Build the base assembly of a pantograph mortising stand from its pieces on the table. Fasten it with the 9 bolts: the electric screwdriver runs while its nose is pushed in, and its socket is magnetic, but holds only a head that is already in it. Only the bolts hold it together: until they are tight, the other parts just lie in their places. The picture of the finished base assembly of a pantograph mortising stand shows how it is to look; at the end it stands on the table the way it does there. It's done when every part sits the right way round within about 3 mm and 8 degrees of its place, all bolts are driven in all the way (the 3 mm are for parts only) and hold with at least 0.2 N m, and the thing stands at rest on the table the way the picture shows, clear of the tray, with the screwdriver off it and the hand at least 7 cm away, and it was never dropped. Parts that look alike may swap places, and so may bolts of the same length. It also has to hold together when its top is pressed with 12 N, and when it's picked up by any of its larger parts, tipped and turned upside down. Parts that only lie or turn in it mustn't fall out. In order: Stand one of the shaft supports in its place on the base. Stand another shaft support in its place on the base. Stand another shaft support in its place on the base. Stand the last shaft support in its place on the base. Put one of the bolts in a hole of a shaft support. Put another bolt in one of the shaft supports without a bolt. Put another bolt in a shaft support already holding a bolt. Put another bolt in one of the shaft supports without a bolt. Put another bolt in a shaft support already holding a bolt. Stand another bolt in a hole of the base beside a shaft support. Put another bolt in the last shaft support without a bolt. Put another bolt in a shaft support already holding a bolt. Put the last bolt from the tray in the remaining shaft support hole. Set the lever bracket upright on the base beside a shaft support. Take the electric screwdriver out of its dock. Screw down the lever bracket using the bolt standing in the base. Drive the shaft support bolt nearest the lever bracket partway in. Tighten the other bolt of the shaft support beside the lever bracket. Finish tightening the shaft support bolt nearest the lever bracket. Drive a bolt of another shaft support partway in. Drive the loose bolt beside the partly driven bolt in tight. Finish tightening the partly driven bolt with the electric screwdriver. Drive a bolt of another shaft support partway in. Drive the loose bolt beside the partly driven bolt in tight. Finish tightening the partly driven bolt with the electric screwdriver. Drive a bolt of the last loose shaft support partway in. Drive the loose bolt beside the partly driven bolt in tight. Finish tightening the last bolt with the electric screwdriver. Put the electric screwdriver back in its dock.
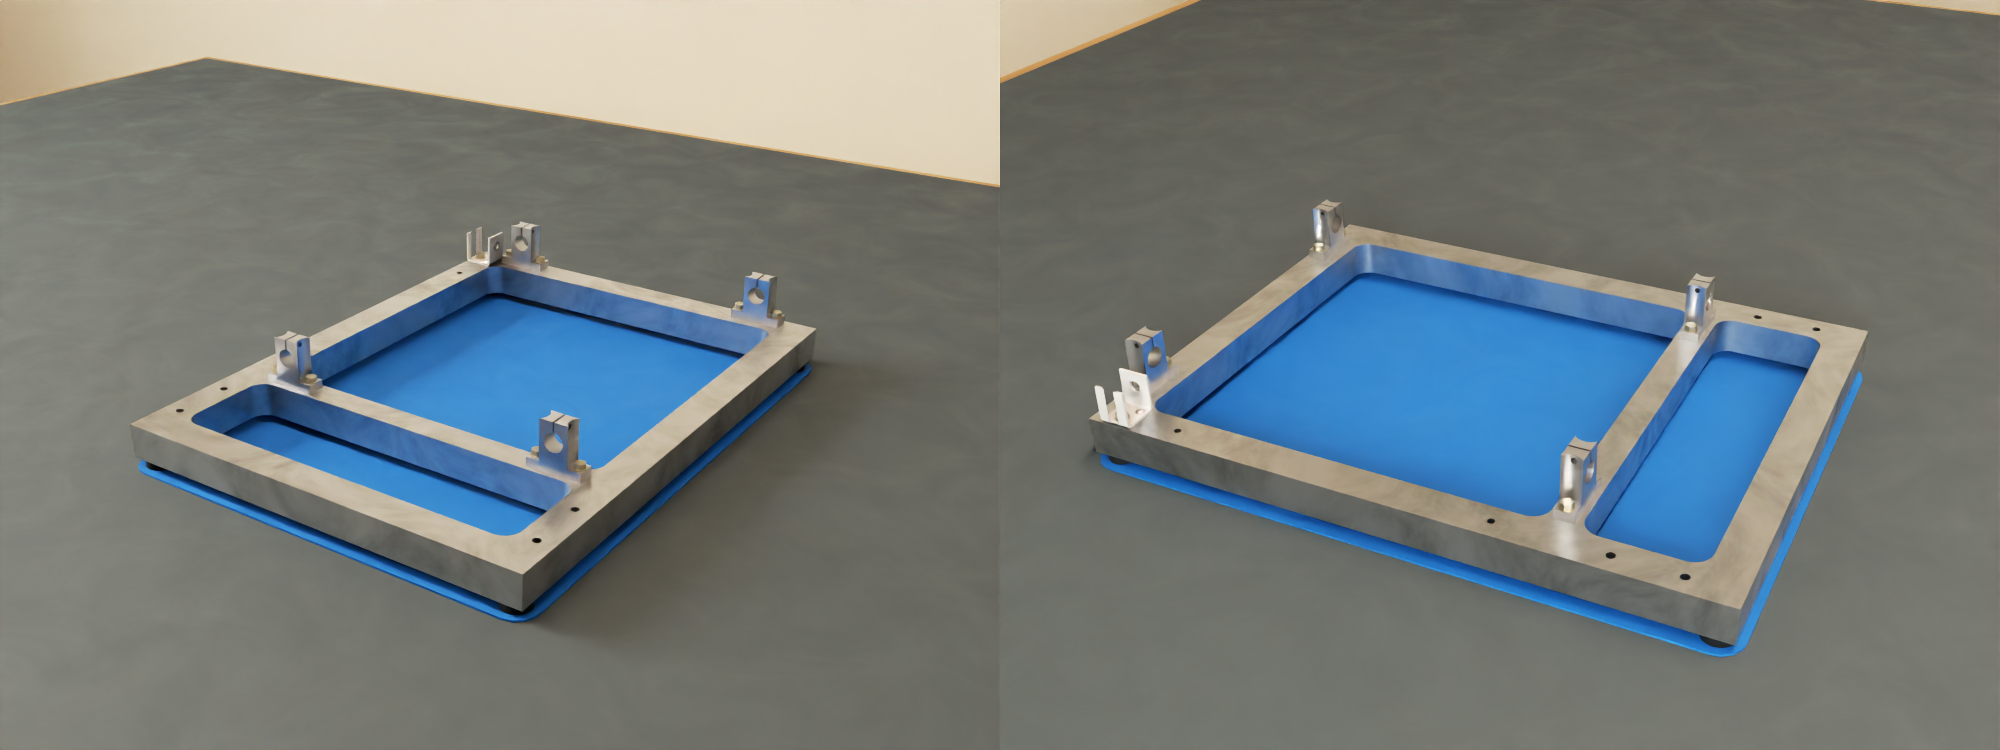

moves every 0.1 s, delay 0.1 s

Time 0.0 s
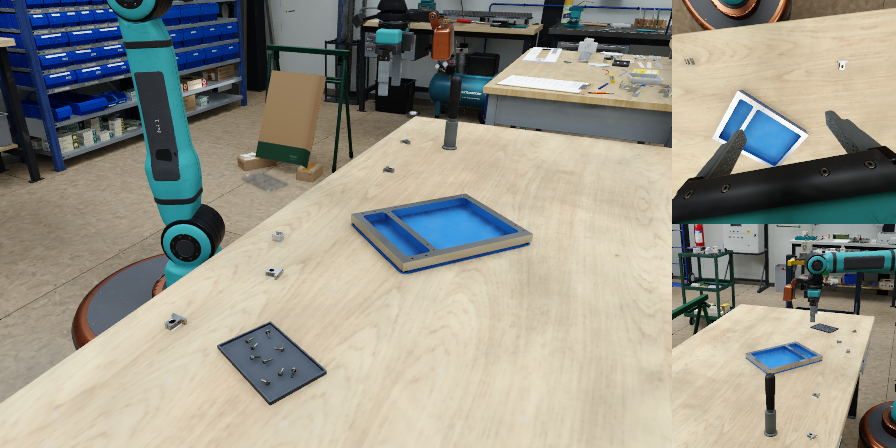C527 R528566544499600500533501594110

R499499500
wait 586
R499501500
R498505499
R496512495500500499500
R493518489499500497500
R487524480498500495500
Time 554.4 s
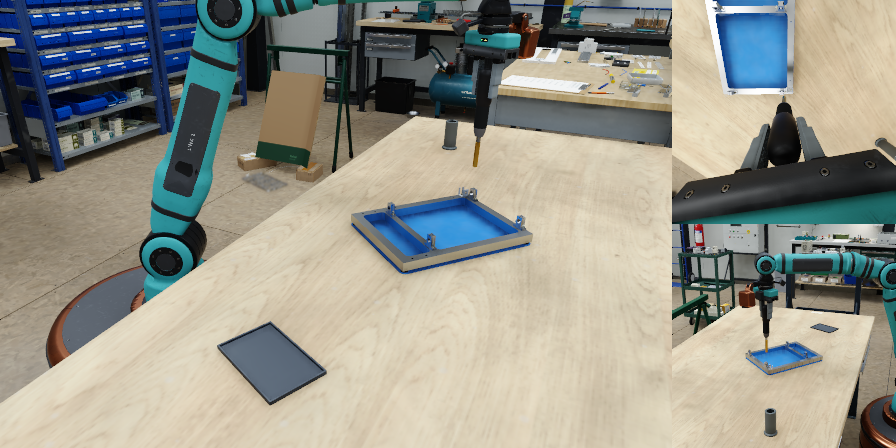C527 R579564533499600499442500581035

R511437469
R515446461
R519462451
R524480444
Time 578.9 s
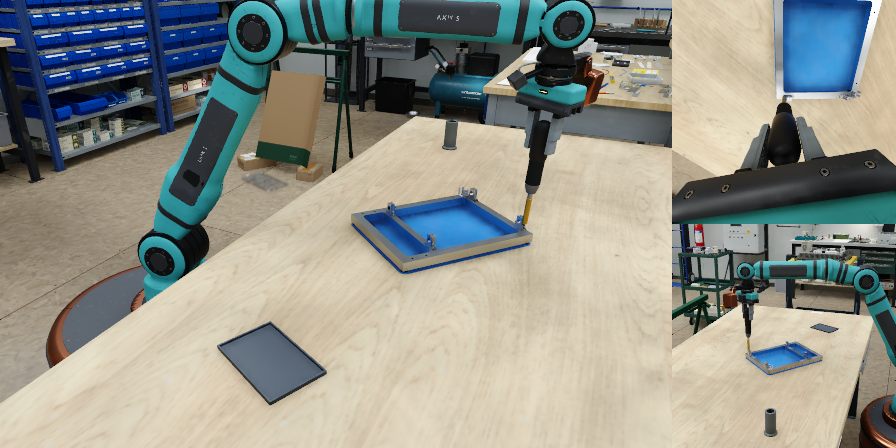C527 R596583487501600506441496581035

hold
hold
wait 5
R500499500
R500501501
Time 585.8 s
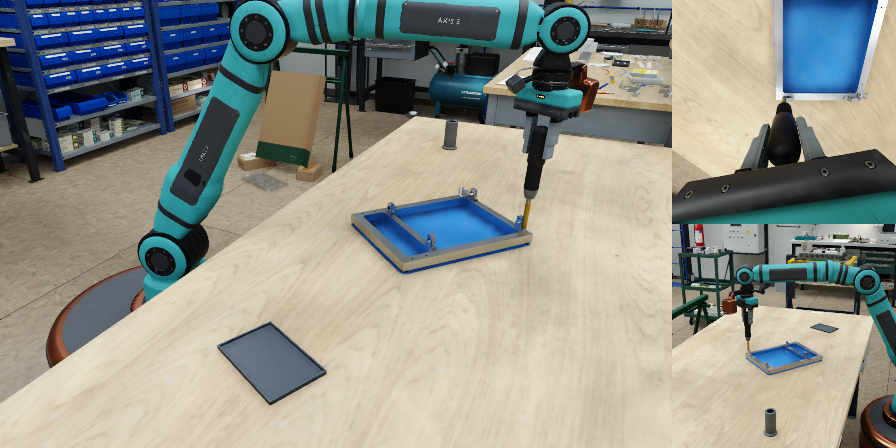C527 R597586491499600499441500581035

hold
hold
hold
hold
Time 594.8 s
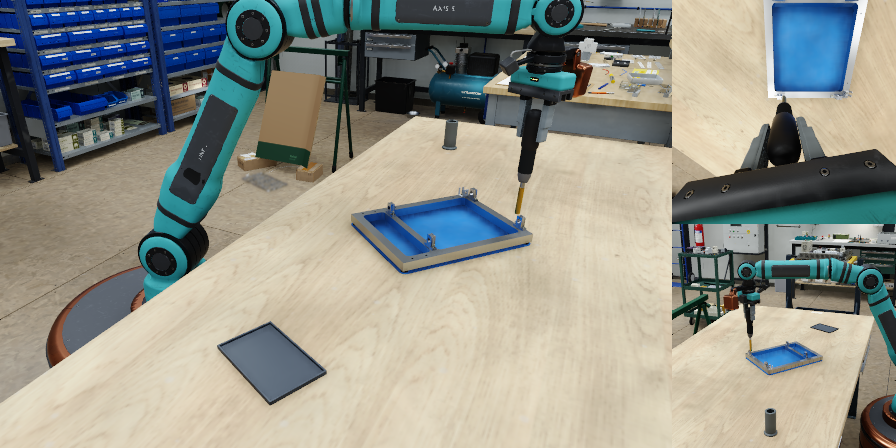C527 R595581497499600499441500581035

R499505499
R500505499
R500505499
R499504500
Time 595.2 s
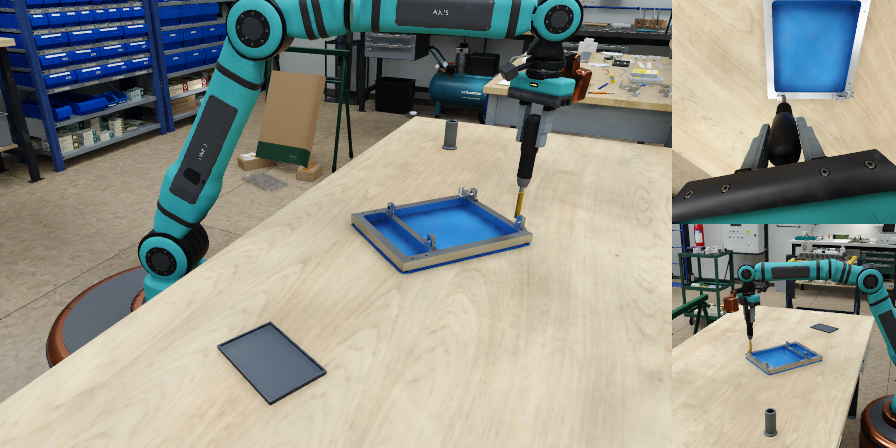C527 R595583497499600499441500581035

hold
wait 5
R499498499
R499500499
R499502499
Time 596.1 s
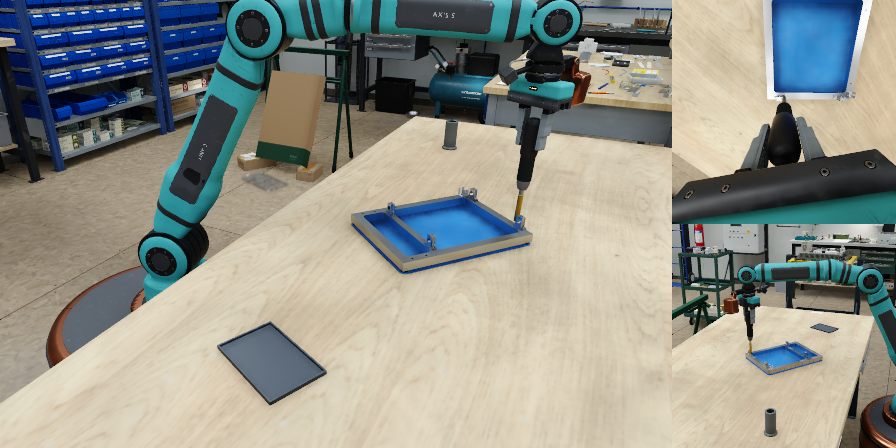C527 R595584497499600499441500581035

R499504500
R499505500
hold
hold
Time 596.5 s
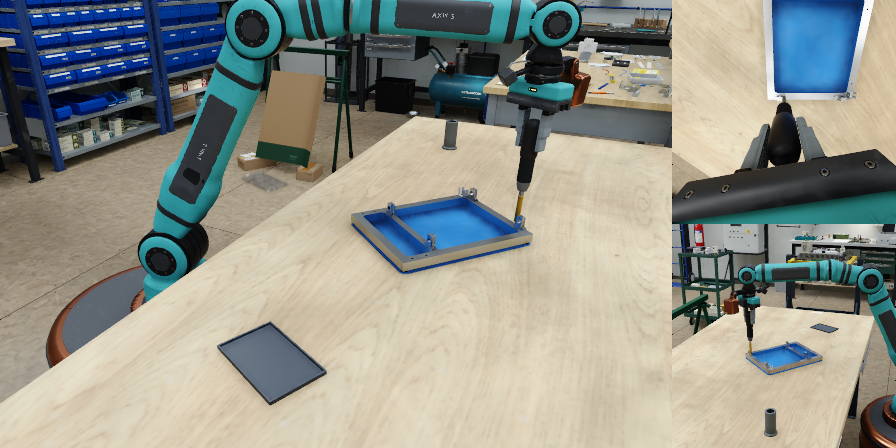C527 R595585497499600499441500581035

hold
hold
R499502500
hold
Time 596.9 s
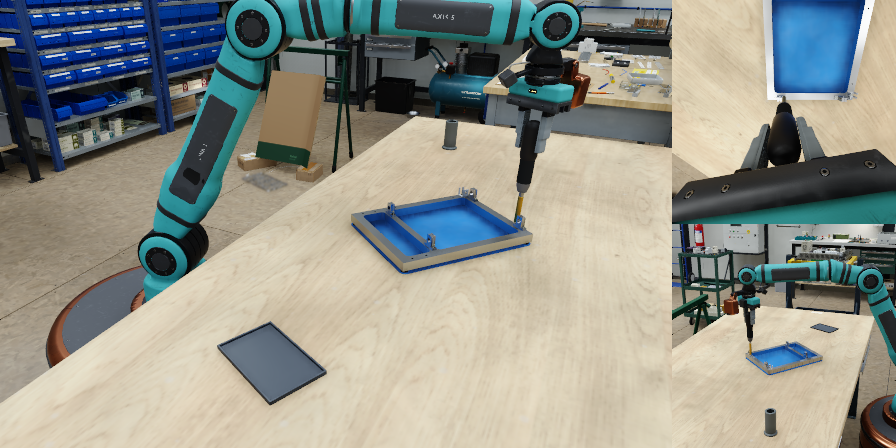C527 R595585497499600499441500581035

R499503500
hold
hold
hold
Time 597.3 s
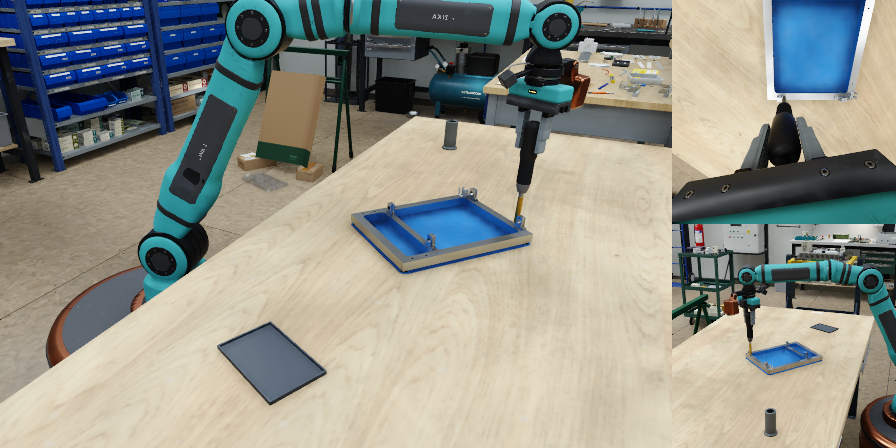C527 R595586497499600499441500581035

R499503500
hold
hold
hold
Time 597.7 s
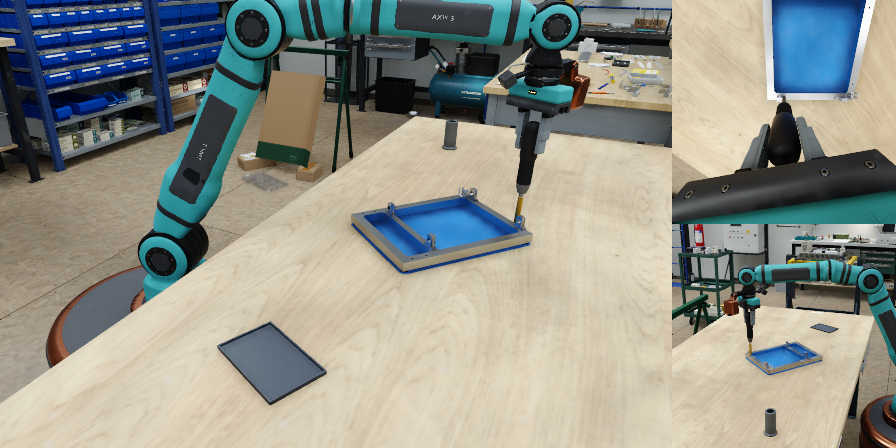C527 R595586497499600499441501581035

hold
R499503500
hold
hold
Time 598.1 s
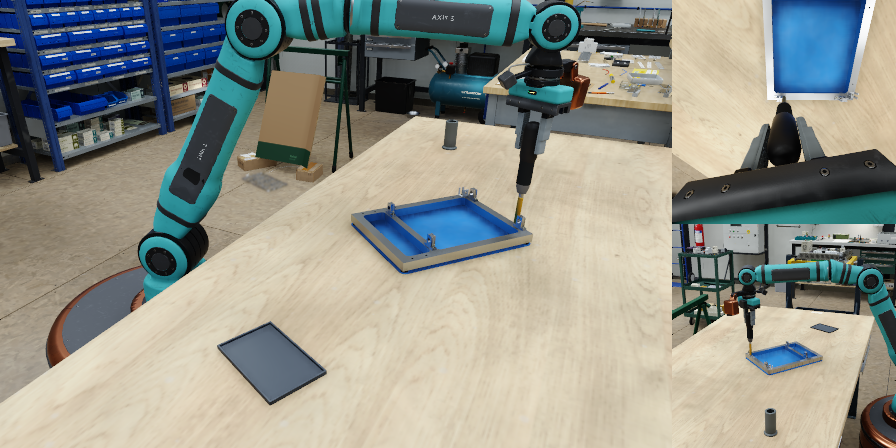C527 R595586497499600499441501581035

hold
hold
hold
R499503500
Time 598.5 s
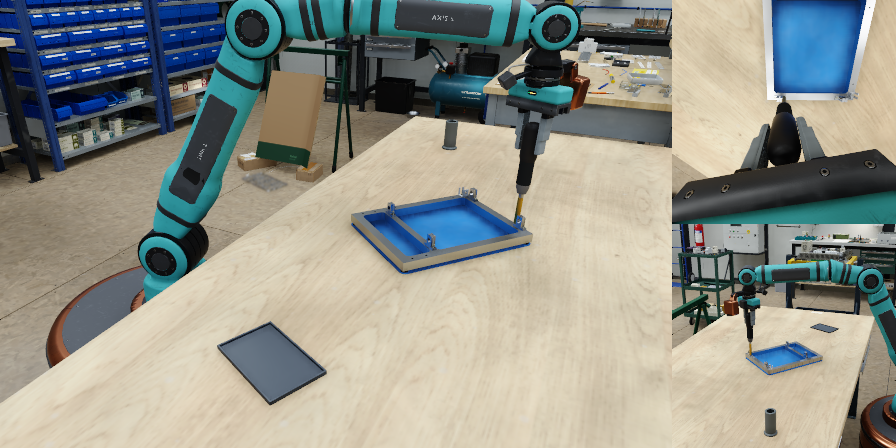C527 R595586497499600499441501581035

hold
hold
hold
hold
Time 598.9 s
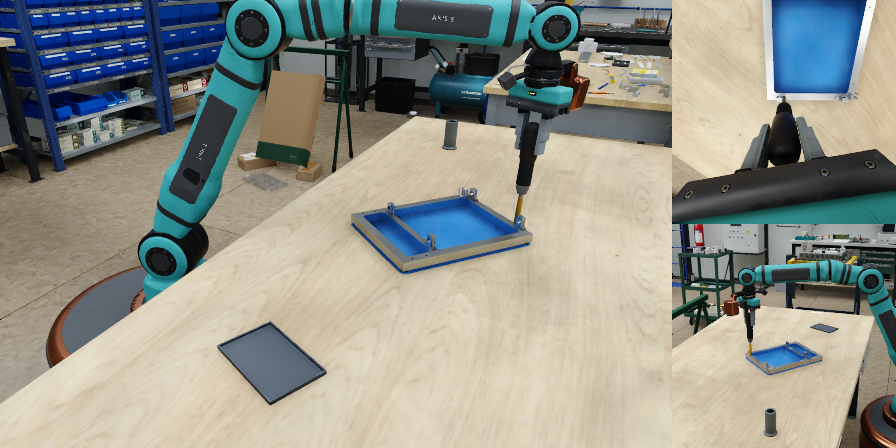C527 R595586497499600499441501581035

R499503500
hold
hold
hold
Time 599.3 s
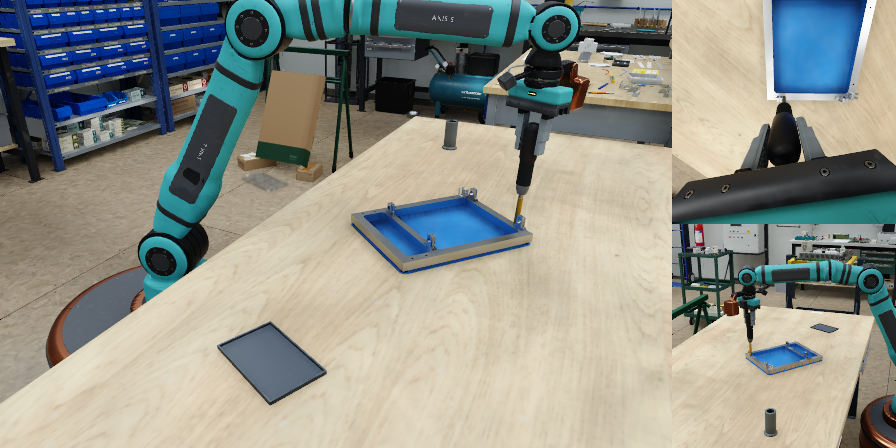C527 R595586497499600499441501581035

hold
hold
hold
hold
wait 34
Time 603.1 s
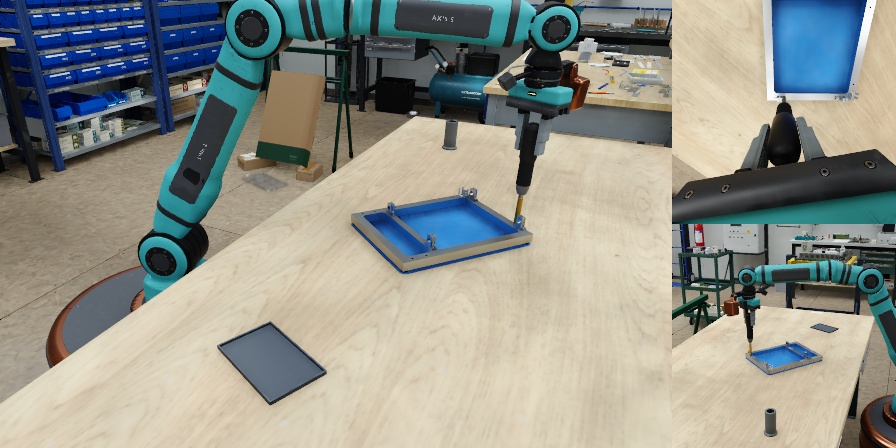C527 R595586497499600499441501581035

hold
R499501500
R499496500
R499488500
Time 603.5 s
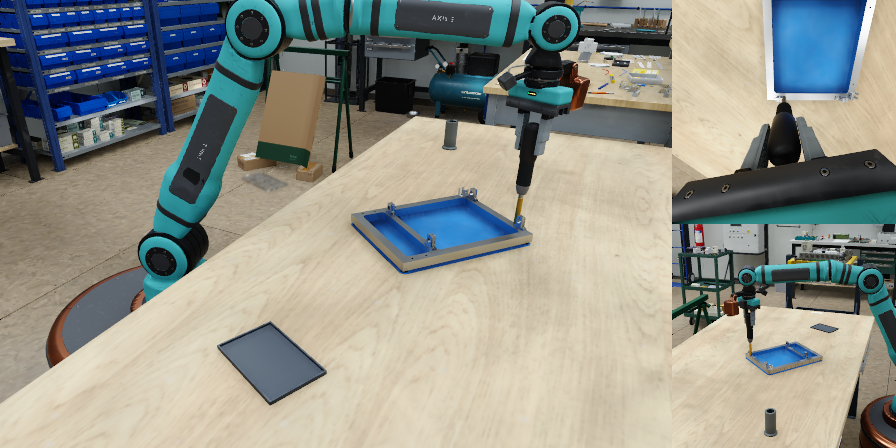C527 R595586497499600499441501581035

R499478500
R497465499
R493449498
R487440494
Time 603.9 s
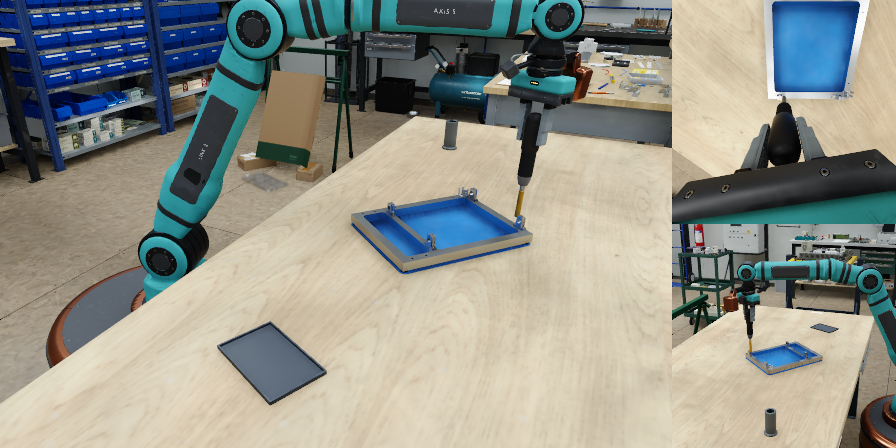C527 R595580497498600499441500581035

R479436489
R469439483
R461445477
R453454472
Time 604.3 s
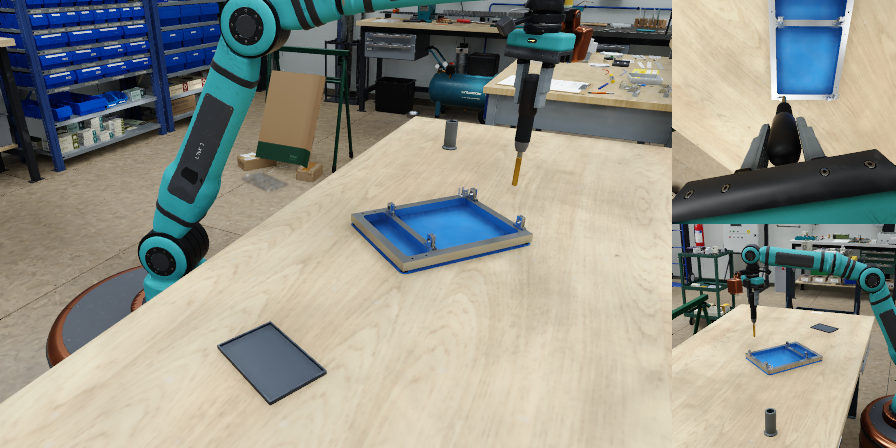C527 R586558492499600499441500581035

R447464468
R442476466
R440490465
R441505466
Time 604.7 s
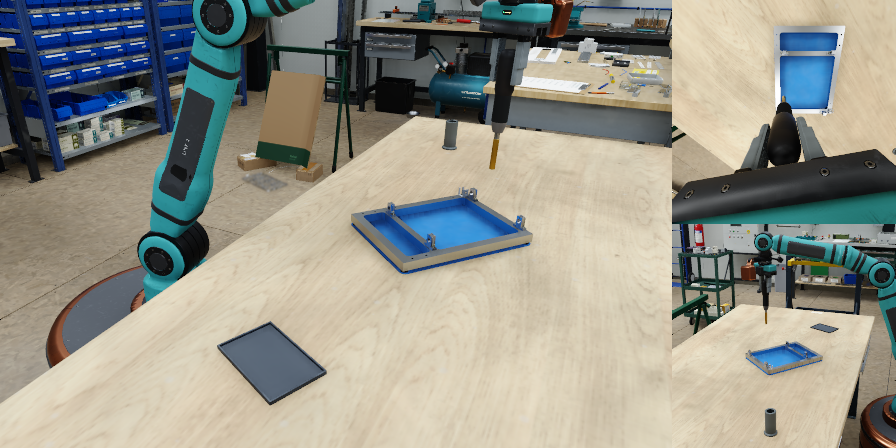C527 R571550483499600499441500581035

R444520468
R450534473
R459545478
R469549485
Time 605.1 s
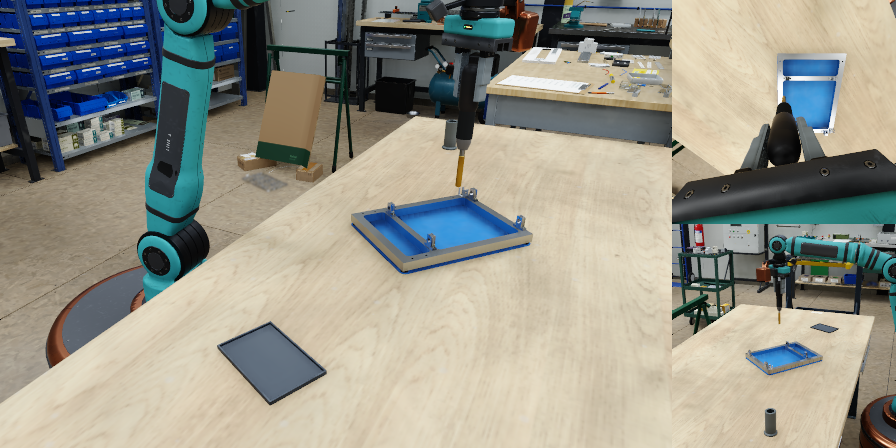C527 R552559472499600499441500581035

R479547491
R487539495
R493528498
R497517500
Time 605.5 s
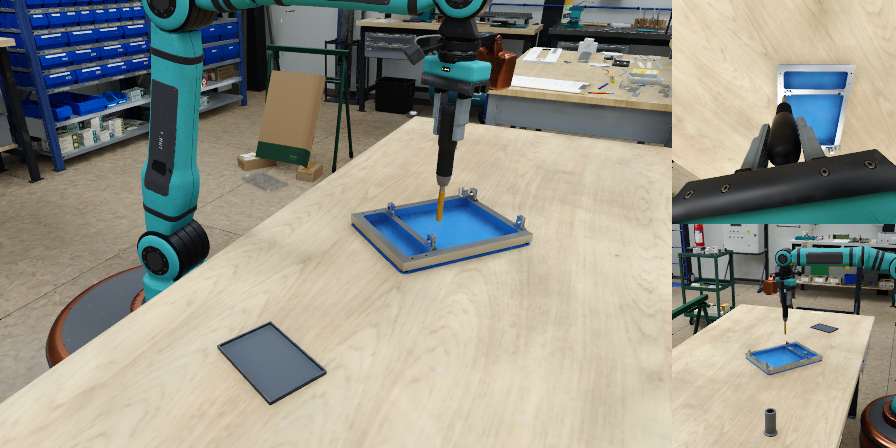C527 R547573469499600499441500581035

hold
R499501501
hold
hold
hold
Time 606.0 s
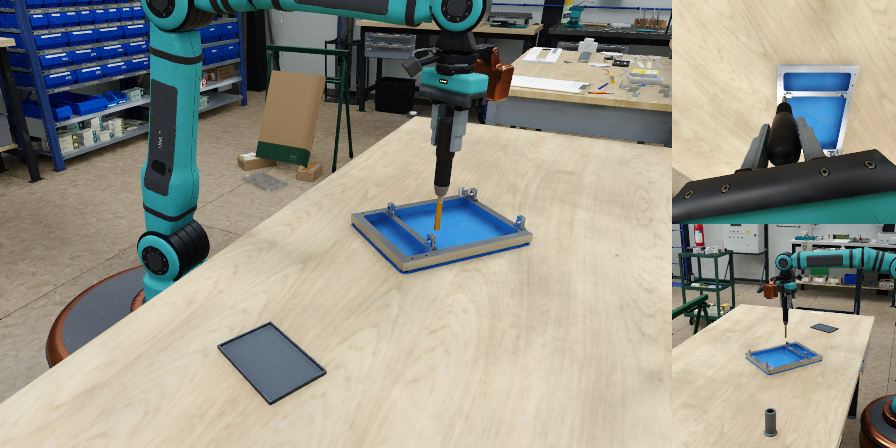C527 R547576469499600499441500581035

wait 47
R499498500
R498500499
R498501499
R498503499
R499504500
R499505501
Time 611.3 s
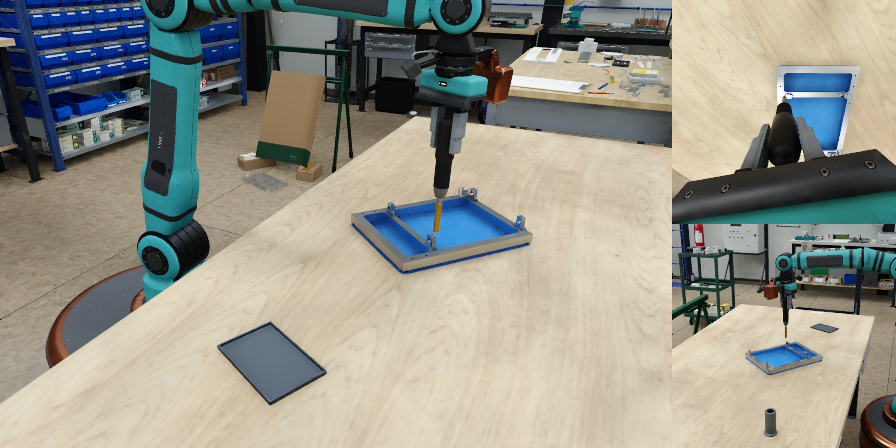C527 R546577469499600499441500581035

R499506501
R499505501
R499505501
R498505502
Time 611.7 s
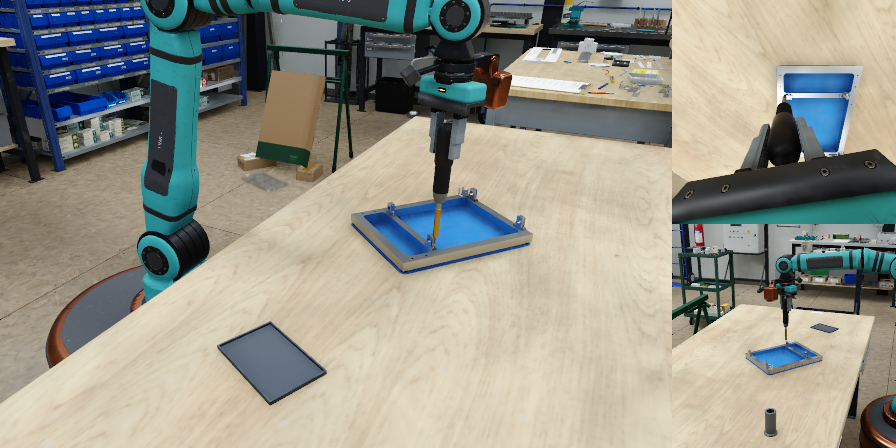C527 R546580469499600499441500581035

R498505502
R498505502
R499504501
R499503501
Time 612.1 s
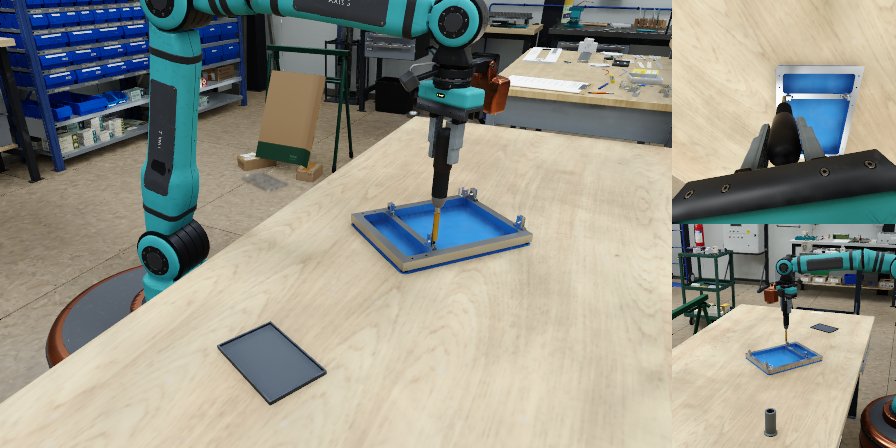C527 R546582470498600499441500581035

R499502501
hold
hold
hold
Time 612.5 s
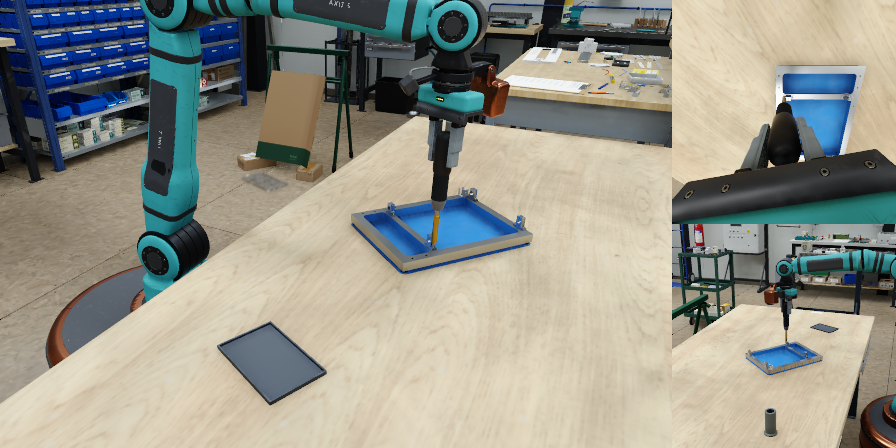C527 R546583470499600499441500581035

hold
hold
hold
hold
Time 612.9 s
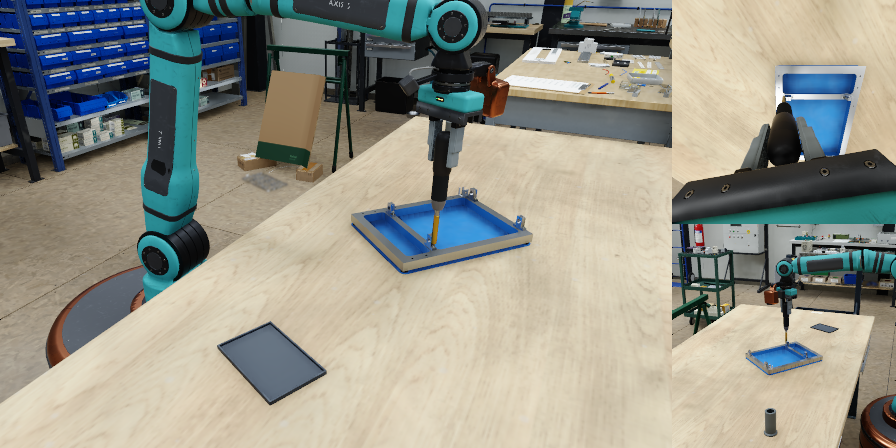C527 R546583470499600499441500581035

R499499501
R499501500
hold
R499501500
